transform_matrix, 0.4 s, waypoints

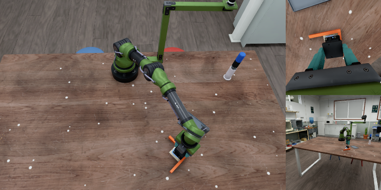R 535 270 112, -1 0 -100, 76 65 0, 53. Camera 773 56 1013, -51 4 -86, 4 100 2
matrix: -0.646 0.763 -0.005 0.535 0.763 0.646 0.005 0.270 0.007 -0.001 -1.000 0.112; gripper: 0.053

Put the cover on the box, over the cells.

matrix: -0.646 0.759 0.077 0.533 0.763 0.643 0.069 0.269 0.003 0.103 -0.995 0.088; gripper: 0.048
